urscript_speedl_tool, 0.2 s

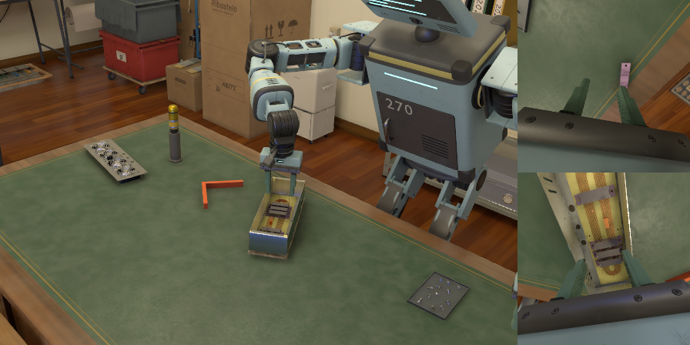R 77 814 1381, 1 100 2, -98 0 21, 57. L 578 833 870, -4 100 3, 90 5 -42, 44. Base. Camera 918, 1 48 88, 100 -2 0

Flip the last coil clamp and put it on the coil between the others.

speedl(in_tool([0.000, 0.000, 0.000, 0.00, 0.00, 0.00]), a=5) # right
rq_move(123) # right
speedl(in_tool([-0.033, 0.137, 0.026, -0.15, -0.03, -0.71]), a=5) # left
rq_move(151) # left
set_base([0.000, 0.000, 0.00])
